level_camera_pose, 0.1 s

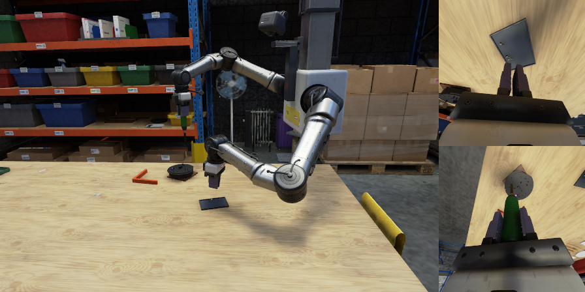R -188 263 1369, 0 100 0, 55 0 -83, 30. L -34 497 1031, -8 100 3, -37 0 -93, 8. Base. Camera 583, -1 31 95, 100 3 0
R453566592500600500555500417030 L492624508492600503463500407008 B500500500

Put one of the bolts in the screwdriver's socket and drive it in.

R453565592500600500555500417000 L492626508490599501494500400009
